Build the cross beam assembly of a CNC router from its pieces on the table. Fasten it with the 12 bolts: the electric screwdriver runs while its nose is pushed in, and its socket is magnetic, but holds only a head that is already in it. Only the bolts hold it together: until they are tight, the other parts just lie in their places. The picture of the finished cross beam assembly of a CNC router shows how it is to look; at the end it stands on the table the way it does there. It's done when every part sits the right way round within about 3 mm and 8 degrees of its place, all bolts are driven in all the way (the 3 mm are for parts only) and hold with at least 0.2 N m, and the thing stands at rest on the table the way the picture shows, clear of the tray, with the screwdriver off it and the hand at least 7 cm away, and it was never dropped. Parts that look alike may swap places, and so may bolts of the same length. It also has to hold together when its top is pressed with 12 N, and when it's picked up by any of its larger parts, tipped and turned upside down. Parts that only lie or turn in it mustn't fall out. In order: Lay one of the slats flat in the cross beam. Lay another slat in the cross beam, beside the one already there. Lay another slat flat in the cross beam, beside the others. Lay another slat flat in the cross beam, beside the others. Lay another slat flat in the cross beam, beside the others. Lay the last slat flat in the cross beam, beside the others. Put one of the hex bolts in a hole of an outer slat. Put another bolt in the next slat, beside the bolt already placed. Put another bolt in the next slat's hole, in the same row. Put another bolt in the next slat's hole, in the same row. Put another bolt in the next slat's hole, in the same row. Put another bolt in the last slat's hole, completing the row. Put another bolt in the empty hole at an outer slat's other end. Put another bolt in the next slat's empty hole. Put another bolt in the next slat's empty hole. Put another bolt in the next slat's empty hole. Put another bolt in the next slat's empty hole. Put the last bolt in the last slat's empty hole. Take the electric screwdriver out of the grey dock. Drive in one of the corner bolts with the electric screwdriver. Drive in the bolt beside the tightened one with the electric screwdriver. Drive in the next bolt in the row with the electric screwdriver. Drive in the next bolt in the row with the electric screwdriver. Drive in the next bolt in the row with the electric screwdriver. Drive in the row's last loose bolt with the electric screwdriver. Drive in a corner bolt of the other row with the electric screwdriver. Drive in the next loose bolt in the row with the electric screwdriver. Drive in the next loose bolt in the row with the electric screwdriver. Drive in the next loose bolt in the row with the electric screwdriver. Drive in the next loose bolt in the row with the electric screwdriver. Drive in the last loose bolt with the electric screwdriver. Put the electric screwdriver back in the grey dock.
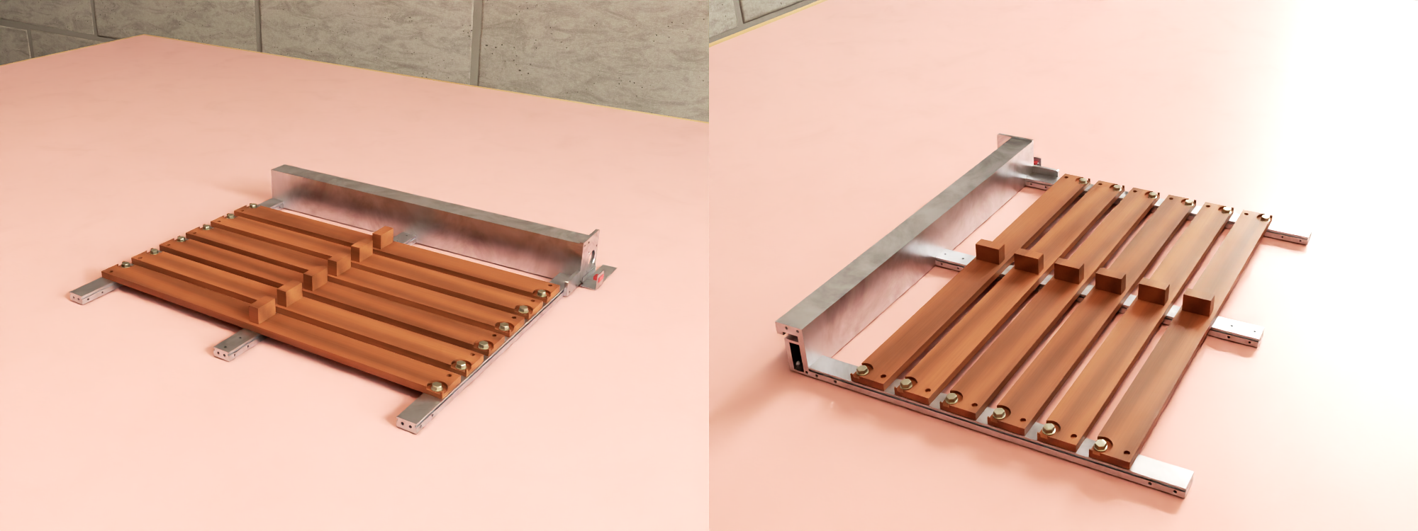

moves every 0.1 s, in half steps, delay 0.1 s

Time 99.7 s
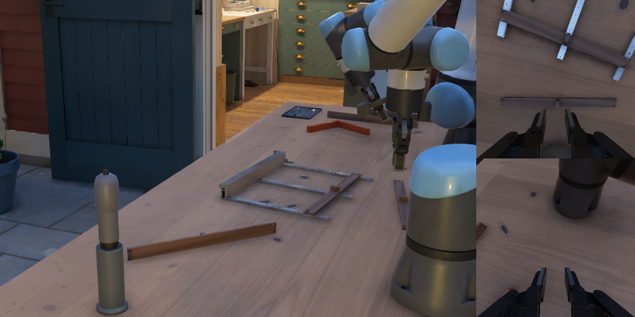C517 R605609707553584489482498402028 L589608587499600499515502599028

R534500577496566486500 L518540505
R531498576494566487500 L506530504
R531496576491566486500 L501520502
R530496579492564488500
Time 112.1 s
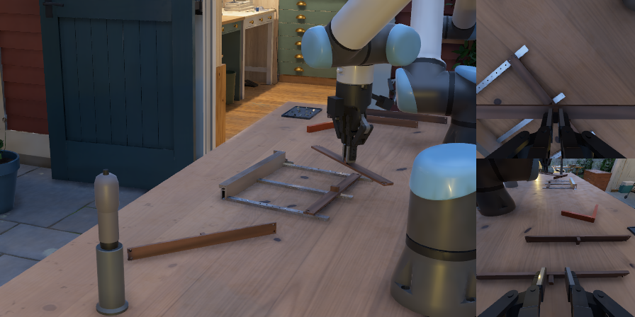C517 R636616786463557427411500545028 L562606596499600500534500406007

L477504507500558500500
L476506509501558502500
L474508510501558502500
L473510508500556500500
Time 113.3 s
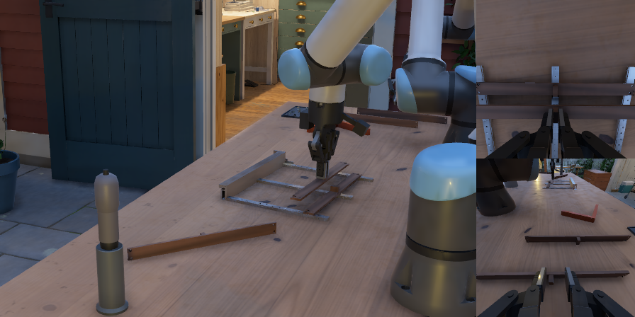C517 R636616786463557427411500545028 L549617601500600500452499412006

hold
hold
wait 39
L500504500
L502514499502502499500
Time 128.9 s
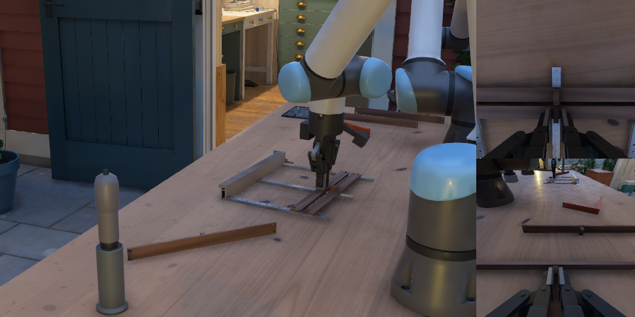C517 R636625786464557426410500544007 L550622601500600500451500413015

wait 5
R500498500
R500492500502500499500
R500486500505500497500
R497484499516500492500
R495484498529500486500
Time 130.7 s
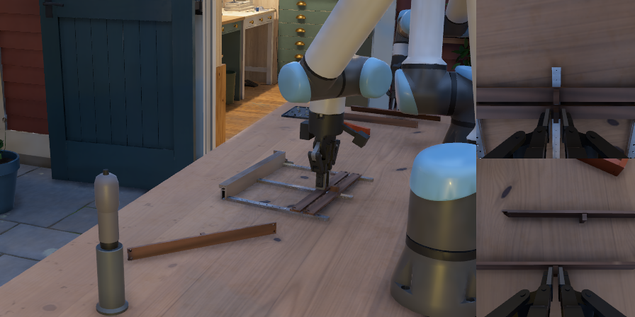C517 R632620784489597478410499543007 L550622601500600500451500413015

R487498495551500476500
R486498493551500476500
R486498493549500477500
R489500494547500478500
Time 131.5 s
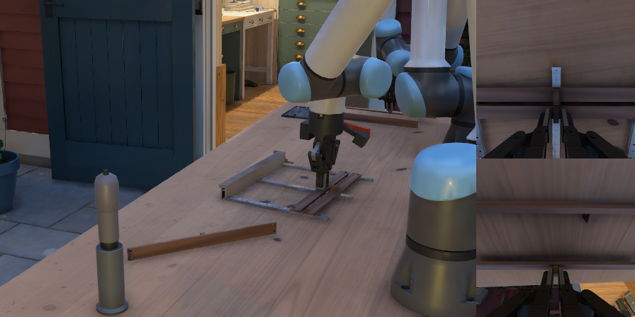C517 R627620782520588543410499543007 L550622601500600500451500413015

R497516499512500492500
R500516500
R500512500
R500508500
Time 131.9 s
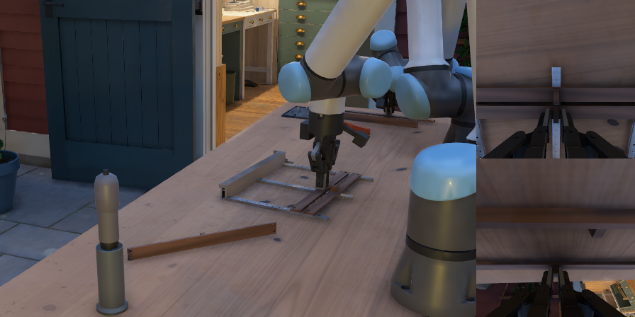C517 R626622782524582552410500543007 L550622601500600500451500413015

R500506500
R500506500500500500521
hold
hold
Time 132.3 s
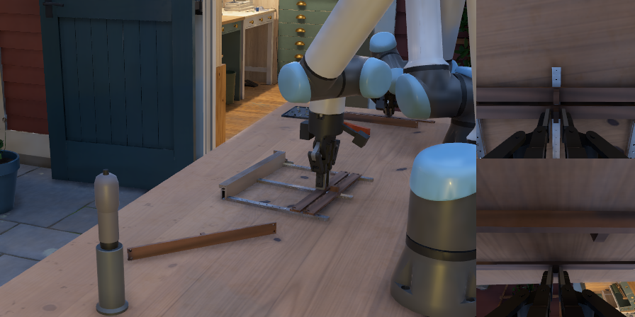C517 R626623781524582552410500543018 L550622601500600500451500413015

hold
hold
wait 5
R500498500
R501492502
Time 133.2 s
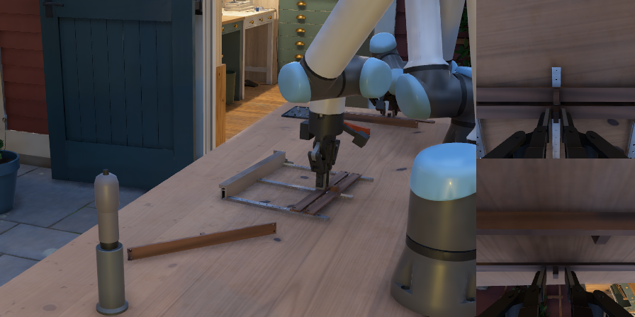C517 R626624782524582552410500543028 L550622601500600500451500413015

R501484502498500501500
R501484502489500505500
R501486502478500510500
R504488503469500514500
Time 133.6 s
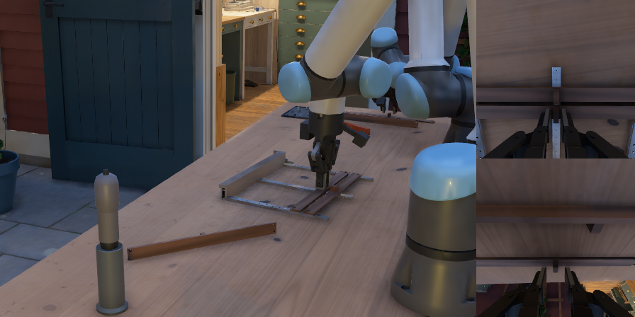C517 R626621782521587545410500543028 L550622601500600500451500413015

R501488502464500517500
R499488503462500518500
R501486502462500518500
R501490502466500518500
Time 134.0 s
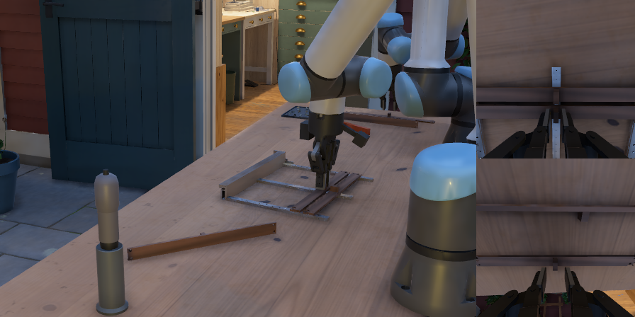C517 R626619783511597524410500543028 L550622601500600500451500413015

R501492502472500515500
R501494502478500510500
R501492502484500508500
R501494502487500506500
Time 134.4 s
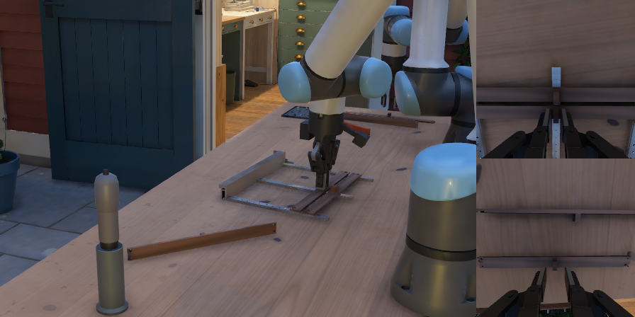C517 R626617783501600505410499543028 L550622601500600500451500413015

R501496502493500503500
hold
hold
hold
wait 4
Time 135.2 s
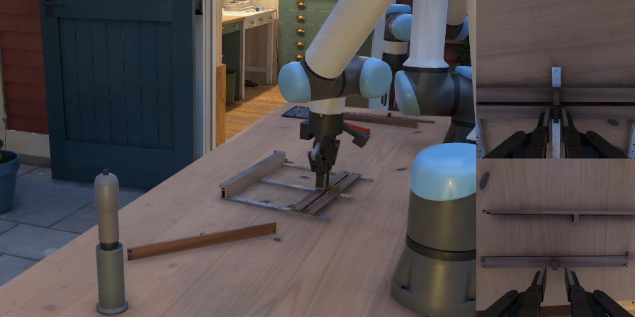C517 R627616783499600501410499543028 L550622601500600500451500413015

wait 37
R500504500
R502510499498500501492
R502516499
R502520499
R502522499502498499500
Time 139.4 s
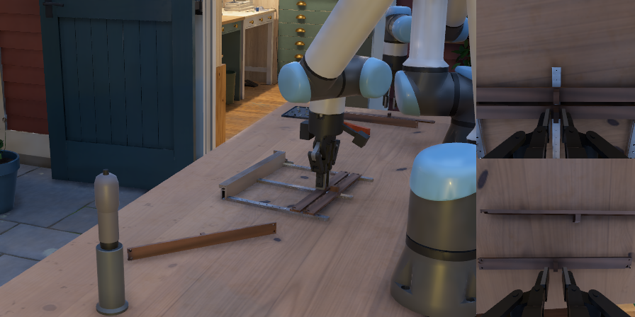C517 R627618783499600500410499543020 L550622601500600500451500413015

R502522499
R500518500
R500514500
R500510500
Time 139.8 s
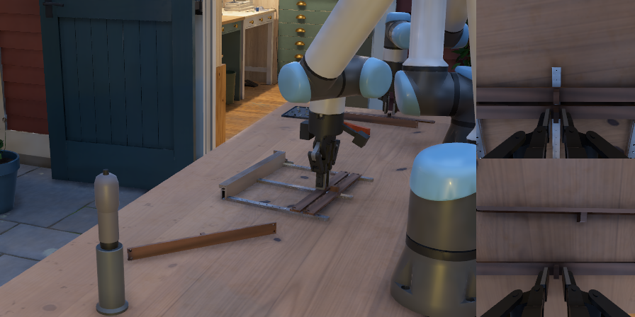C517 R627623783499600500409499542020 L550622601500600500451500413015

R500506500
hold
hold
R500500500500500500480
hold
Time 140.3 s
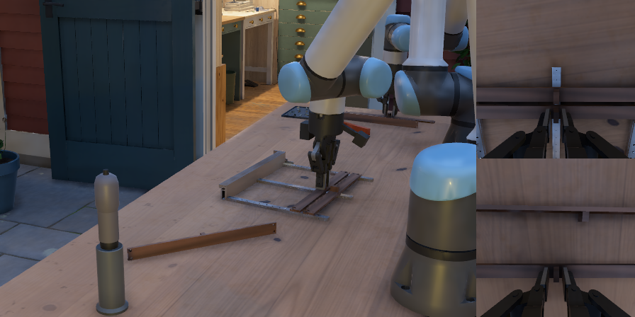C517 R627624783499600500409499542020 L550622601500600500451500413015

hold
hold
hold
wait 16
R500494500 L500494500
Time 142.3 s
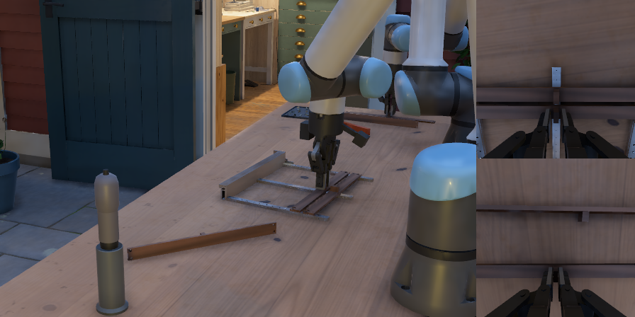C517 R627624783499600500409499542007 L550622601500600500451500413015

R500486500 L499486498
R500478500 L499480498
R500474500 L497476499
R497460495 L488472488501492502500
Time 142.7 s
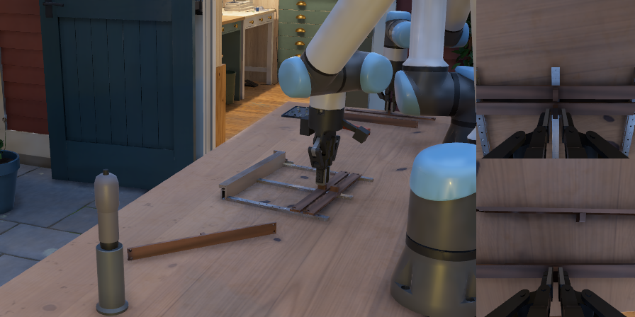C517 R627621783499600501409499542007 L550619601500600501451500413015

R492444484498498501500 L472466473503484505500
R480438458500494500500 L454468458503468512500
R468448431499488498500 L438474443504450518513
R459466413499484498500 L437484441506440522500
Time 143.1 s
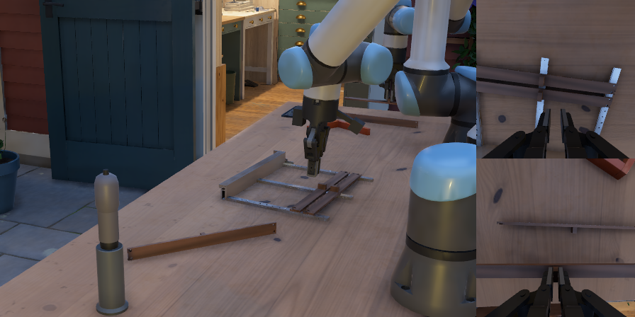C517 R624609777499600501408499539007 L542612594493600502468500405015

R453480405497484499500 L440490444502438523500
R452492403498482501500 L444494447499438525500
R451498401498480501500 L448496450496438524500
R451500401498478501500 L453498451493438523500
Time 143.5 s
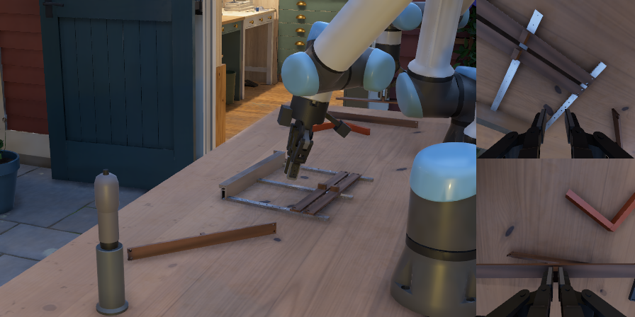C517 R614606756499600501404499527007 L529610581476597497514501401028

R451498401498476501500 L455498452490438525500
R450498400496474502500 L455498452487440524500
R453500400496474502500 L456496454485440520500
R453502400498474501500 L456496454483438519500
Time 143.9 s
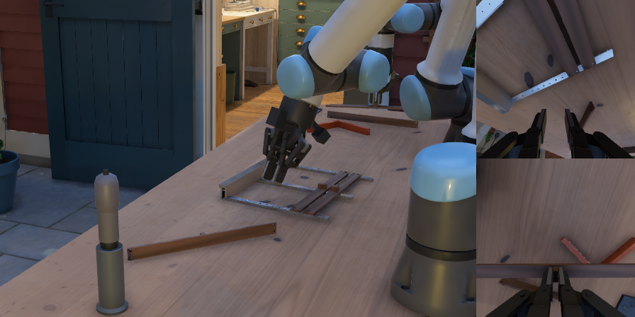C517 R602605732499600500400499506007 L518609570466590474561500421028

R453502400498472501500 L456498454482438517500
R452500399498470501500 L456496454478438515500
R450500398496470502500 L457496456477438513500
R450502400496472502500 L457496456476438509500
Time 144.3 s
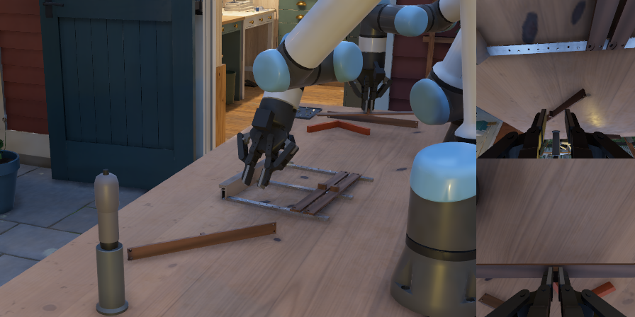C517 R592606710500600500401500485007 L509608560474581448590501456028

R450504400498470501500 L455496452475438507500
R452502399498470501500 L455496451475438503500
R455502400496470502500 L454498449476438500500
R455500400496470502500 L451502443475438499500
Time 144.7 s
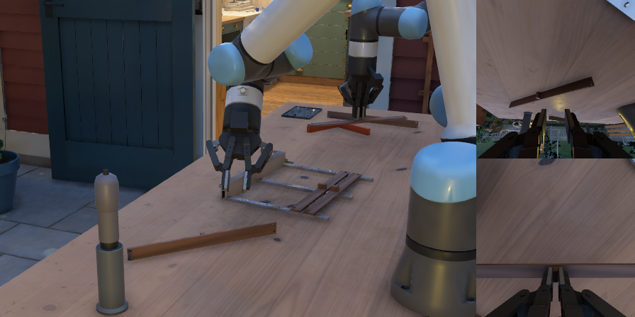C517 R584606691500600500406500466007 L500607551496571430600500494028

R454502398496470502500 L449504442476440496500
R455500400496472502500 L451512448480450494500
R453498400498472501500 L455522452484460494500
R450498400498472501500 L469530466489474494500
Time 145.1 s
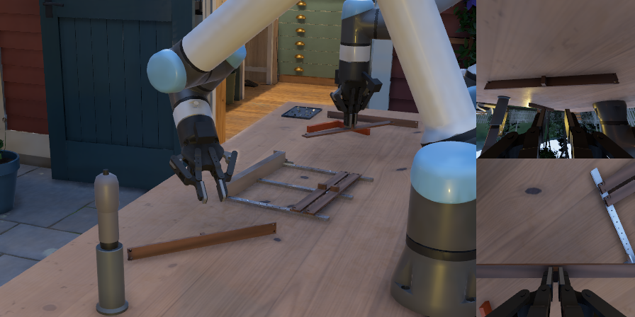C517 R573605667500600500417500445007 L489610538530559425593501537028

R450498398496472502500 L482534480
R450498400496472502500 L492528493
R451502401497474499500 L497518499
R453504400497476499500 L498510501
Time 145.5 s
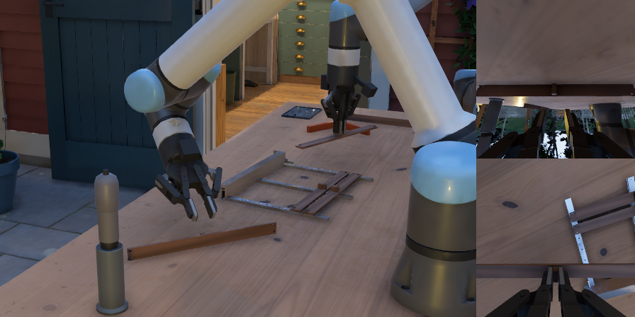C517 R564605648500600500428500430007 L486615535534557425591500542028

R454502398496478502500
R452500399496478502500
R452502403496480502500
R451508406498482501500
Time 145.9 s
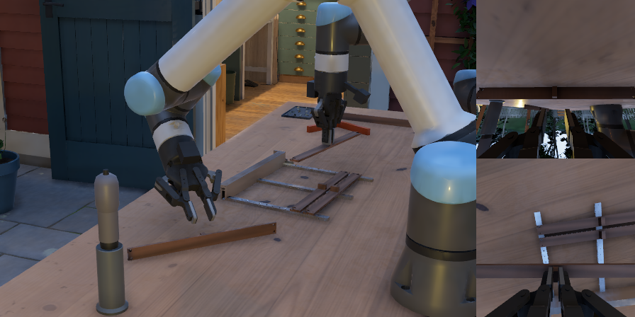C517 R553605624501600499442500418007 L486616535534557425591500541028

R454514407498484501500
R459524418498488501500
R465534435496490502500
R476542458
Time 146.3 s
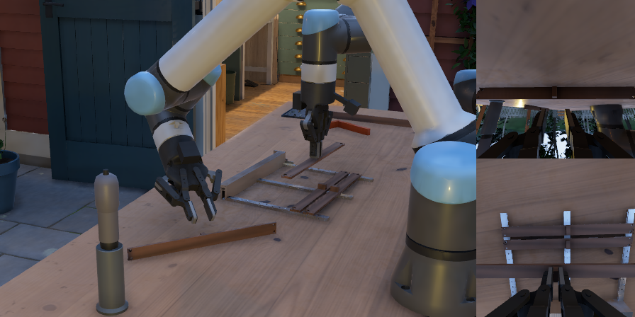C517 R545608608501600500450500414007 L486616535534557425591500541028

R489544481
R495536494
R499524498
R500512500
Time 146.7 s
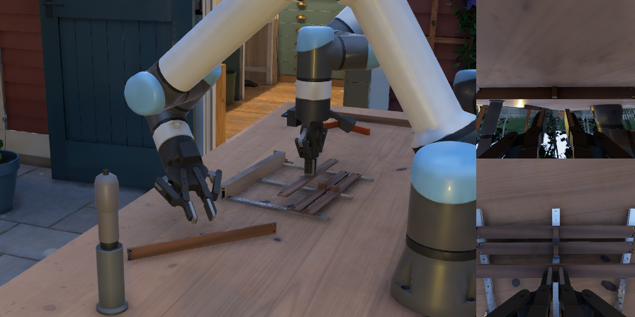C517 R543616604501600498451499413007 L486616535534557425591500541028

hold
hold
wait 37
R500502500
R499510498503500501500
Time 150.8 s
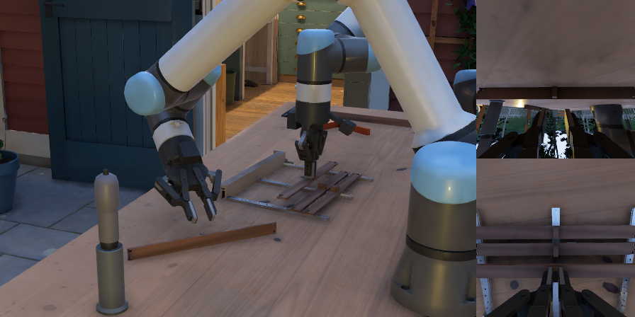C517 R543617604501600498451499413007 L486616535534557425591500541028

R499514498
R500514500
R500510500
R502508499
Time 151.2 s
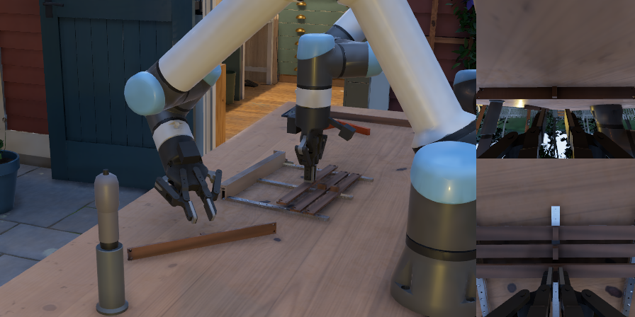C517 R543620604500600499451500413007 L486616535534557425591500541028

R502506499
R500506500
hold
R500504500
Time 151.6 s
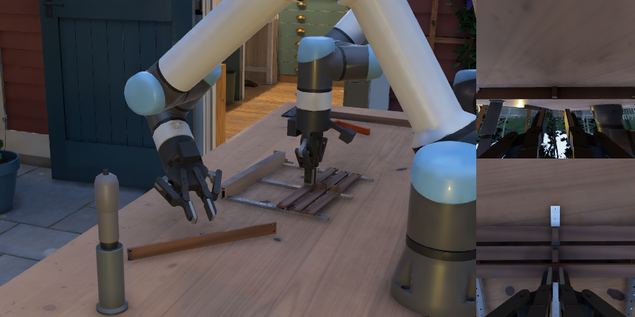C517 R543621604500600499451499413007 L486616535534557425591500541028

R500504500
R500504500
R500502500500500500515
R500502500500500500508
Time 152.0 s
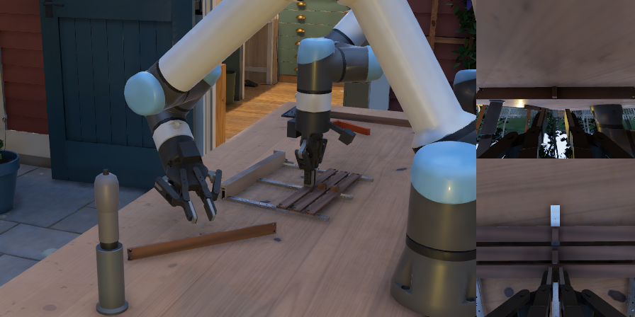C517 R543622604500600499451499413015 L486616535534557425591500541028

hold
hold
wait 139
L500504500
L500510500500498500496
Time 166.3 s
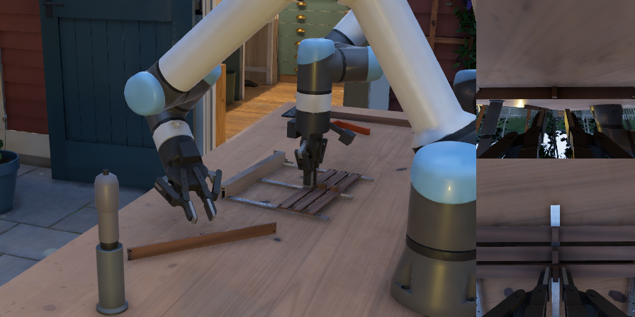C517 R543622604500600499451499413015 L486616535534557425591500541028

L500516500
L498522501500498500500
L496524502500498500500
L496524502
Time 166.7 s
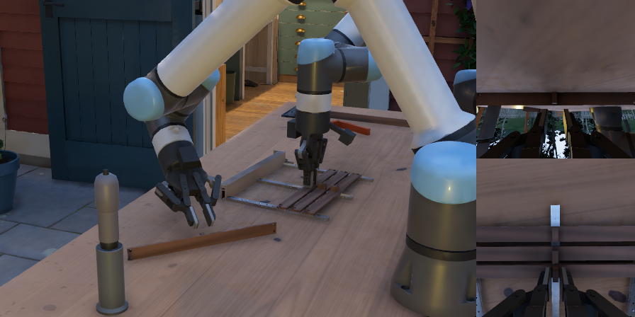C517 R543622604500600499451499413015 L486620535535557425591500543024

L498520501501498502500
L499516498
L499510498
L500506500
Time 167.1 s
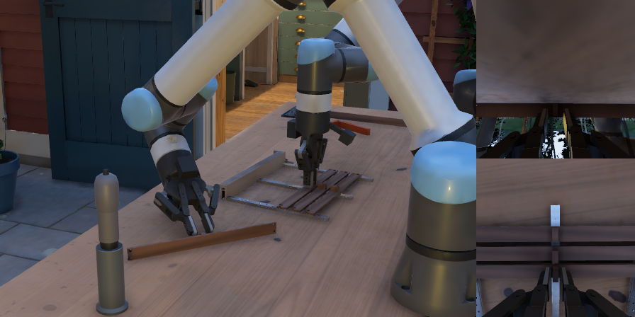C517 R543622604500600499451499413015 L486623535536557426590500544024

hold
hold
L500500500500500500476
hold
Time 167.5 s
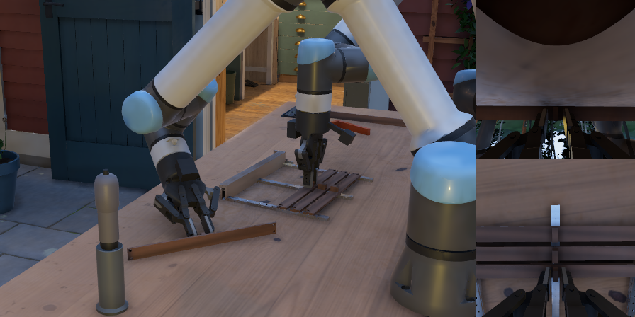C517 R543622604500600499451499413015 L486624535535557426590501544024

hold
hold
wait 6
L500498500
L501492502502500499500
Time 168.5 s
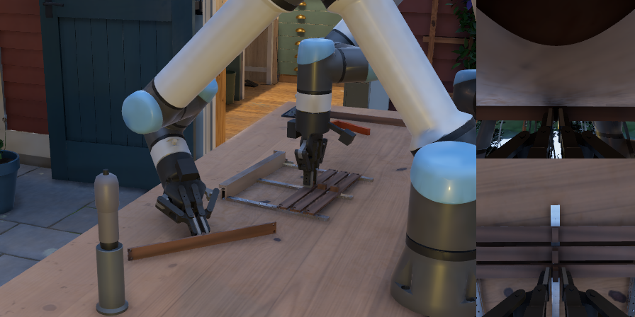C517 R543622604500600499451499413015 L486624535535557426590501544006

L499486503508500503500
L498488501518500509500
L498492501529500515500
L499494503541500521500
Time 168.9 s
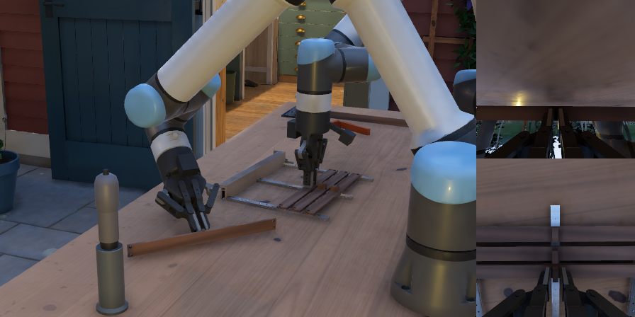C517 R543622604500600499451499413015 L485622536534562430590500544006

L500492504549500524500
L501492502550500525500
L499494503550500525500
L499494503550500525500
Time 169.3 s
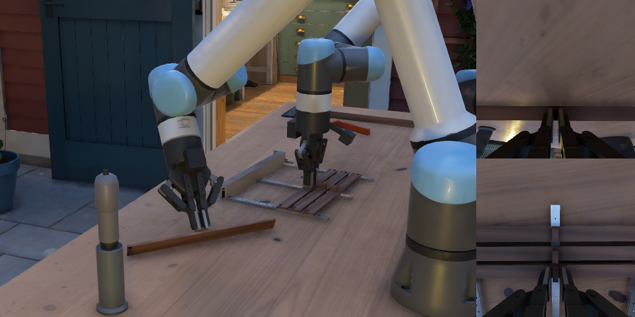C517 R543622604500600499451499413015 L485621536522586454590500544006

L499494503551500524500
L499494503551500524500
L499494503550500525500
L501494502550500525500
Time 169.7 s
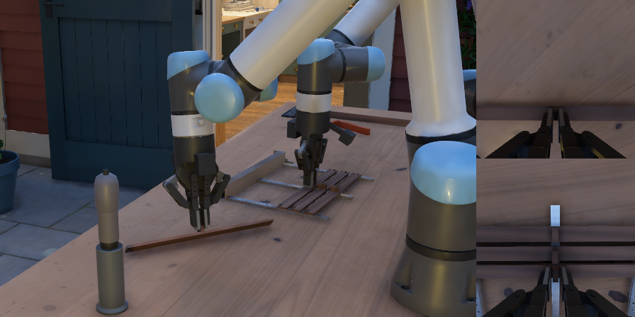C517 R543622604500600499451499413015 L485620537506599488590500544006

L501496502550500525500
L501500502549500524500
L499506503545500521500
L499508503540500519500
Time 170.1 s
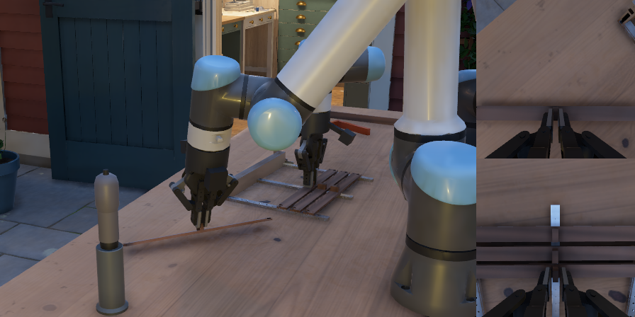C517 R543622604500600499451499413015 L486619538486595528590500544006

L499506503534500517500
L501506502527500514500
L500508500519500509500
L498512501511500504500
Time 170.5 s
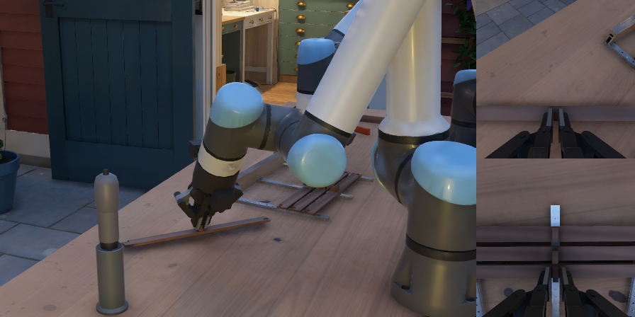C517 R543622604500600499451499413015 L486621538476584548590500544006

L498514501
L501510502
L500506500
L500504500
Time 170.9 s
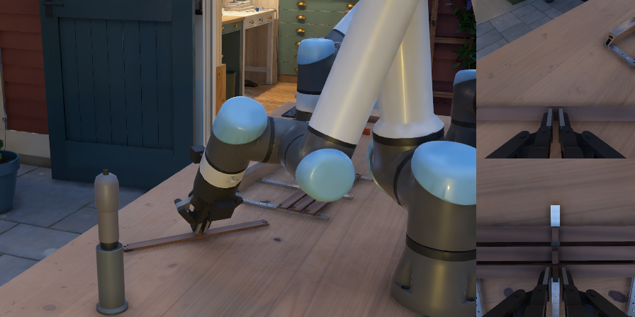C517 R543622604500600499451499413015 L485623538475582551590500544006

L500504500500500500521
hold
hold
hold
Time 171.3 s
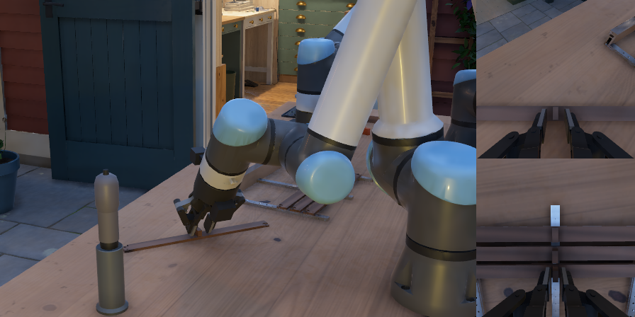C517 R543622604500600499451499413015 L485623538475582551590500544027

hold
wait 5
L500496500
L500490500
L501486502496500497500
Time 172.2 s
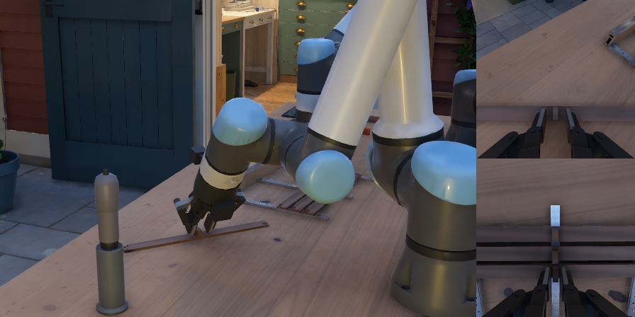C517 R543622604500600499451499413015 L485622538475582551590500544028

L501486502486500493500
L500488500476500487500
L498488501468500484500
L499488503463500482500
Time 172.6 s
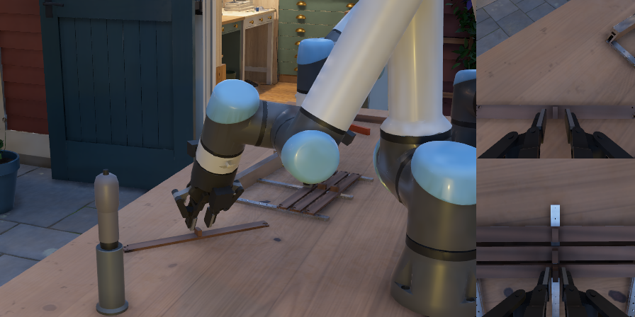C517 R543622604500600499451499413015 L485620538481590540590499544028

L499486503461500483500
L499488503464500484500
L497490504468500484500
L498492505473500486500
